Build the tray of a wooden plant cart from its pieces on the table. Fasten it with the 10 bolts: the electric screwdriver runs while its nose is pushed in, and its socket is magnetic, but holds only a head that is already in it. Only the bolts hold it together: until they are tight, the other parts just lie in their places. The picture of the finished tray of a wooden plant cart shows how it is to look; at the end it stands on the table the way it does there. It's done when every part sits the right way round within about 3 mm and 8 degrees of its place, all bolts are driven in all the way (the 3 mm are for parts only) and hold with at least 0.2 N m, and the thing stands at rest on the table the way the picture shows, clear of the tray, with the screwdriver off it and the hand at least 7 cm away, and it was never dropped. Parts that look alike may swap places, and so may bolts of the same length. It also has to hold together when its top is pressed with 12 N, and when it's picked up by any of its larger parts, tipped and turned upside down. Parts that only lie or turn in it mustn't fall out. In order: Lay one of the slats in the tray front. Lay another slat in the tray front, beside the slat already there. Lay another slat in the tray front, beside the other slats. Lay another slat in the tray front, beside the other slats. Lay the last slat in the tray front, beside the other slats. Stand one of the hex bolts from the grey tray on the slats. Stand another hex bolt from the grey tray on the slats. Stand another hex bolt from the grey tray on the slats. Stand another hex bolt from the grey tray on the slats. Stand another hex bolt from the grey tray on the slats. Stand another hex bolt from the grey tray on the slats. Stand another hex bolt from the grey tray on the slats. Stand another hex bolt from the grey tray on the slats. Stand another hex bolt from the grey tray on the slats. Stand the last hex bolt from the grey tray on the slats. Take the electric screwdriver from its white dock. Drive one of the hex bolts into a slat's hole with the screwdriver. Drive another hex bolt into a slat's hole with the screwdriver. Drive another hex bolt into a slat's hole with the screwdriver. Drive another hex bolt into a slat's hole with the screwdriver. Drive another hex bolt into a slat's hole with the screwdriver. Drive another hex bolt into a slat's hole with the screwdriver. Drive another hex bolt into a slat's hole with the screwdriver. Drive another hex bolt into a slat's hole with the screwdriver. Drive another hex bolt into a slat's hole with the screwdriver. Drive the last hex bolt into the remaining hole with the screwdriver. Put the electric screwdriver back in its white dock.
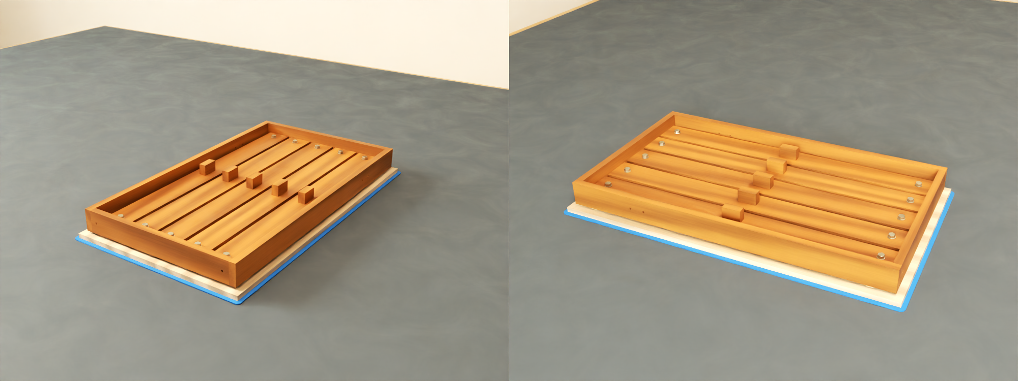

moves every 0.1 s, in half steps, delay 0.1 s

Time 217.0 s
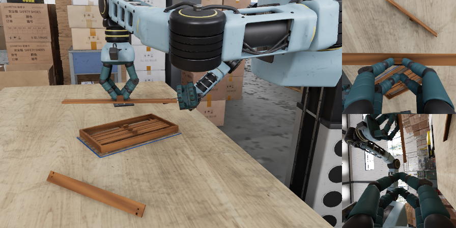C519 R513559463487466407515592464000t519497630i519505631m481505630r481497630e566546566 L466550436501600499400501495012t519512630i519484630m481496629r481507629e511510376

L491474611501496502500
L496486602
L500492591
L501496571
L501498550
